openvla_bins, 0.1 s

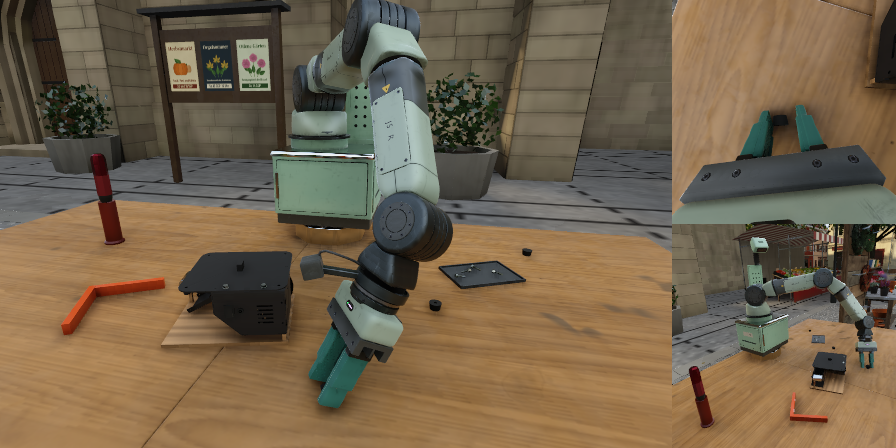R -12 201 454, -46 88 14, -32 -31 90, 34. Camera 353, 0 -95 -32

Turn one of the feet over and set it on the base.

127 128 128 132 132 115 93
